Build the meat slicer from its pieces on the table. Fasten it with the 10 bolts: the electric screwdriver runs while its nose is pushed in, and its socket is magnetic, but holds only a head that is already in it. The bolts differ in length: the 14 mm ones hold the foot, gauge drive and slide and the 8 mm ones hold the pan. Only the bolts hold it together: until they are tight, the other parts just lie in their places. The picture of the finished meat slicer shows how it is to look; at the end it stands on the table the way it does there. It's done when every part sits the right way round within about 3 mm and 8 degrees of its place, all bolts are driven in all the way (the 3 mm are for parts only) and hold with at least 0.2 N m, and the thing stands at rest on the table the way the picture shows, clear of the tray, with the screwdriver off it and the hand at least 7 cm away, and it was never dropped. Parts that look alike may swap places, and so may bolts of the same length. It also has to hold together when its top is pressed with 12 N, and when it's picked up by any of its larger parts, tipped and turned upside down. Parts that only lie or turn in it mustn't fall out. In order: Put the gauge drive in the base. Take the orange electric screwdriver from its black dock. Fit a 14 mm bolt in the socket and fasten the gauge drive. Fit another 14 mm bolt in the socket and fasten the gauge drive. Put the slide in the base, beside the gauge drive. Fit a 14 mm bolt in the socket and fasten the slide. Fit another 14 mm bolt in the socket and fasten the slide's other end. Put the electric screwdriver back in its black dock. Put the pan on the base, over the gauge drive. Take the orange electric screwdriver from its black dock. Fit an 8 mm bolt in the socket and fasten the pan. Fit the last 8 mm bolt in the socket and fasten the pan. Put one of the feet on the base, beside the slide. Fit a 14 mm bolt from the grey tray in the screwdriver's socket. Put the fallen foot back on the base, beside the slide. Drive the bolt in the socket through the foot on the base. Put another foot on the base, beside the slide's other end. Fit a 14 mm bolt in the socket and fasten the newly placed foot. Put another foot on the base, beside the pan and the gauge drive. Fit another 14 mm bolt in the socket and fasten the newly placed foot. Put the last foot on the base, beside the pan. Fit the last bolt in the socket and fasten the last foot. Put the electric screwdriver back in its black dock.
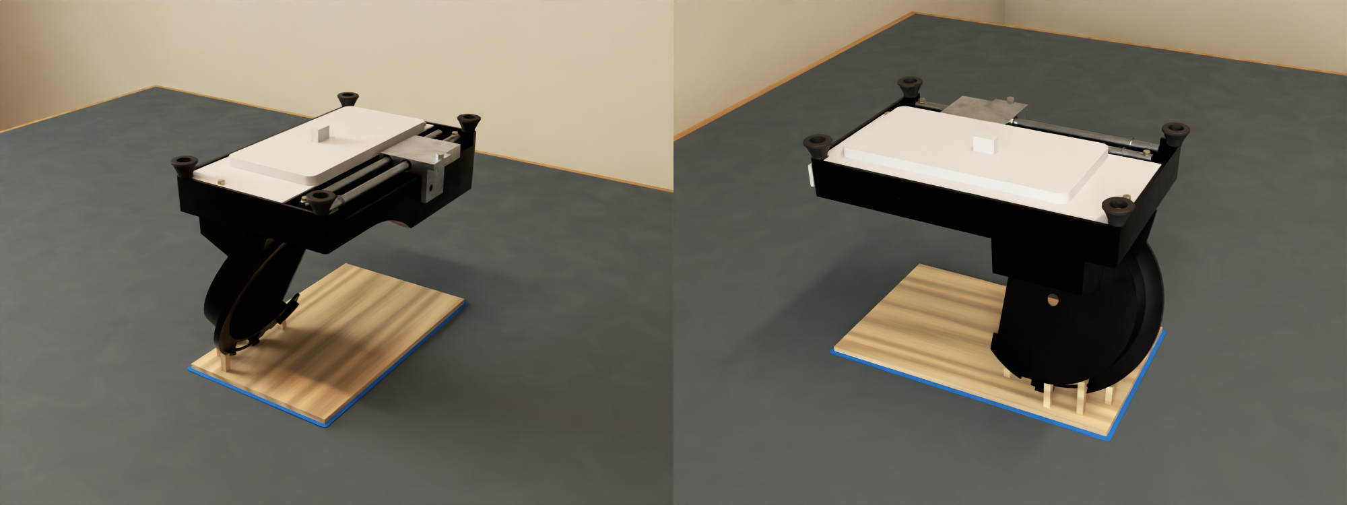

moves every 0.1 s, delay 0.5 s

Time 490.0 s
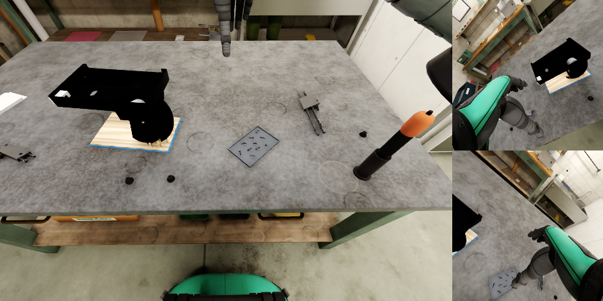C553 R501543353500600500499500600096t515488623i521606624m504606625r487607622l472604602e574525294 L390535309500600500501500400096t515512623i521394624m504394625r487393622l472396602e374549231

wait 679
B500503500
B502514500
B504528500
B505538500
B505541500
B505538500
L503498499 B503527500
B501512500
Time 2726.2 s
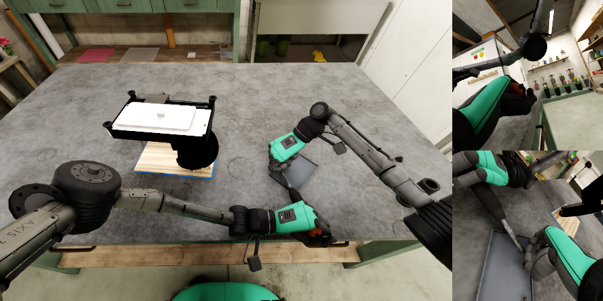C551 R545632336503600501406503467000t517540605i519552607m506544565r490542557l479541552e591578270 L563624281583552478444580479000t536437603i520464569m506465569r491468563l478468559e441574285

L497496497
hold
hold
hold
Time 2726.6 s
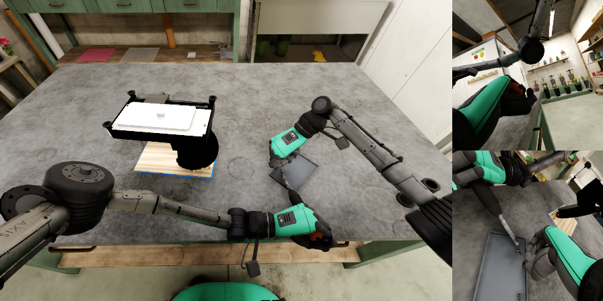C551 R545628337503600501406503467000t518541605i519552607m506544565r490542557l479541552e591577270 L561621277583552478444580478000t536437603i520464569m505465569r491468563l478468559e437574284

hold
hold
L500499499502500501500
hold
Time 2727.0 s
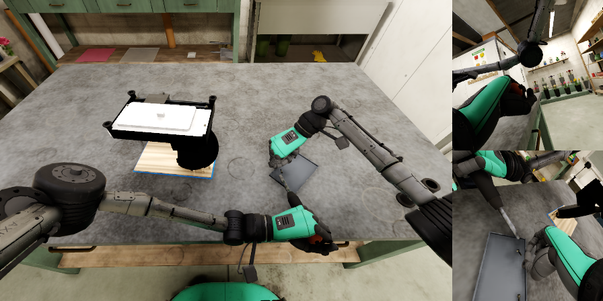C551 R545628337503600501406503466000t518541605i519552607m506544565r490542557l479541552e591577270 L560619276583551478444580478000t536437603i520464569m505465569r491468563l478468559e434574284

hold
Lm500490492
hold
hold
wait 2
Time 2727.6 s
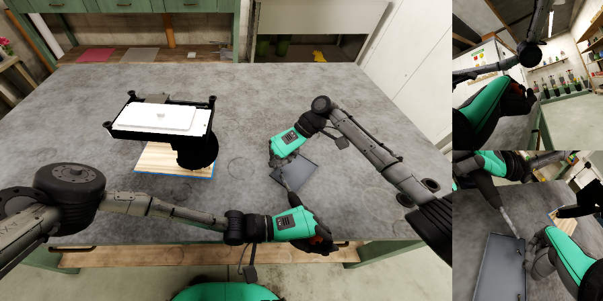C551 R545628337503600501406503466000t518541605i519552607m506544565r490542557l479541552e591577270 L560619275583552478444580479000t536437603i520464569m505465569r491468563l478468559e434574284

Ll501492491
hold
hold
hold
Lm501491491
hold
hold
hold
Ll500493491
Lm500490491
hold
Ll500492492
Lm499490491
hold
Lr500488491
hold
hold
hold
Li502491486
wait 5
Lm500490492
hold
Ll500493491
hold
hold
hold
R500499500t500502499 L499499500
R501495499500505501500 L494498497501499503500m500491491
R502490497500510503500 L487496494501497507500
R503492496499515504500t500501499i500499499m500500502r500499502l501500501 L482494490500496510500
R503496496499518504500t500499500i500502500m500500504r500500504l500499502 L479493488500496512500r500488490
R503498495500518505500t500497501i499504501m500498506r500499504l500498505 L477494487501496512500
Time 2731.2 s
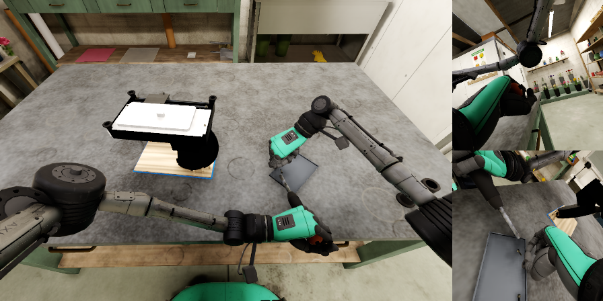C551 R545628337503600501406503466000t518541605i519552607m506544565r490542557l479541552e591577270 L560619275583552478444580479000t536437603i520464570m505465569r491468563l478468559e434574284

R503498496500513504500t500497501m500500507r500497504l500499503 L480493486501497511500
R501499498m500500505r500498504 L481495488501498510500i501491486e478540434
Rl500500502 L480497492501498509500
R499500500500500500500m500500502 L481498494501497509500
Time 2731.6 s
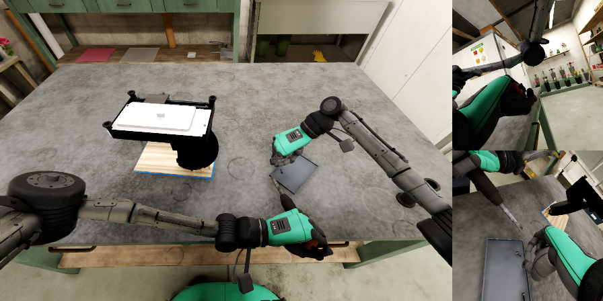C551 R546625336499600500401499483000t517541605i519553607m506544566r490542559l479541553e595578266 L554618273577560481437573475000t536437603i520464569m505465569r491468563l478468559e426575281

R500500501r500501501 L483497493501496509500
Rr500501501l500500502 L482498488501498511500l501492491
L479499479501503517500
L482502471502510521500e499500497
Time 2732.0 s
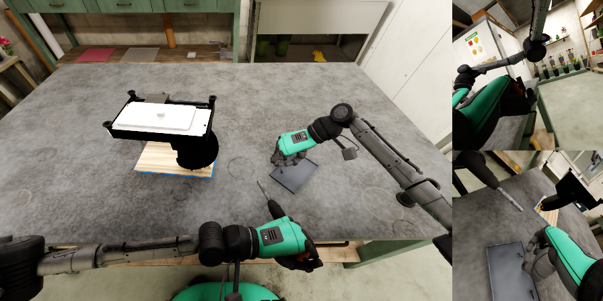C551 R547625335495600500400495498000t517538606i518556608m506543573r490539564l479540556e599580260 L545616267568572485427563473000t536437603i520464569m506465569r491468563l478468559e413588259

L494506467502520522500
L505508468502526520500
L507508474501523515500
L506504482500516509500
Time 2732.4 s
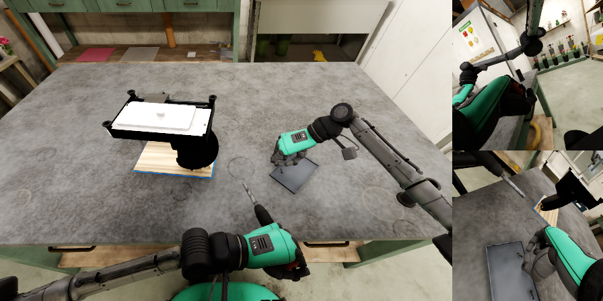C551 R547625335495600500400495498000t517537606i518557608m507543574r490540566l478539559e599580260 L536616263556582487419551471000t536437603i520464569m506465569r491468563l478468559e408593244

L503501491500508505500
Ll500493492
L500499499501501500500
Lm500490492
